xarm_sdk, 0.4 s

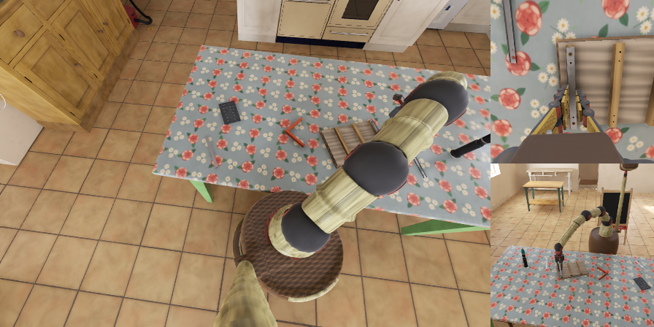R 328 -677 811, -1 0 -100, 9 100 0, 14. Base. Camera 31 164 1649, 38 -12 -91, -31 -95 0
arm.set_servo_cartesian([328.5, -676.7, 810.9, 179.8, -0.6, 175.1])
arm.set_gripper_position(90)
base.move(0.0, 0.0, 0.0)

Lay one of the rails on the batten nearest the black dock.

arm.set_servo_cartesian([328.5, -676.8, 810.5, 179.8, -0.7, 175.1])
arm.set_gripper_position(187)
base.move(0.0, 0.1, 0.0)
